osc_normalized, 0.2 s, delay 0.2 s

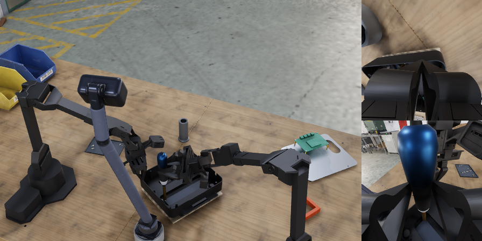R 153 20 179, -33 88 -35, 94 34 -1, 29. L 157 105 100, 0 -23 -97, 69 70 -16, 0. Camera -810 -521 1282, 70 34 -63, 42 -91 -2

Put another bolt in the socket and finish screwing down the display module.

[0.006, -0.001, -0.007, -0.002, 0.007, -0.001, 0.26, 0.000, 0.000, 0.000, 0.000, 0.000, 0.000, 1.00]
